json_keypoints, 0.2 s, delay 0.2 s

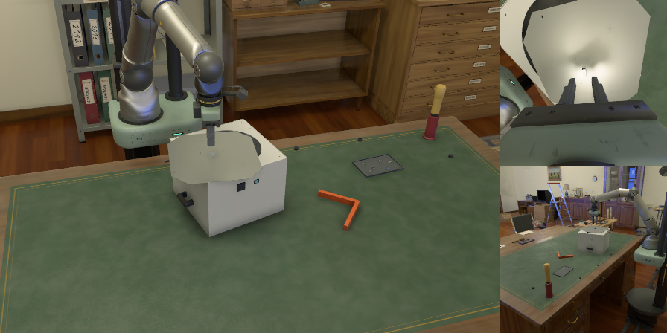R 571 145 251, -7 2 -100, 98 -18 -7, 30. Base. Camera 1854 -133 1065, -79 24 -57, 28 96 2
{"arm": {"points": [579.6, 142.9, 371.1, 546.5, 149.5, 253.3, 595.6, 140.7, 249.6]}, "base": [0.0, 0.0, 0.000]}

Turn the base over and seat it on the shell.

{"arm": {"points": [570.3, 156.6, 367.9, 544.6, 159.8, 248.1, 594.4, 155.0, 247.7]}}
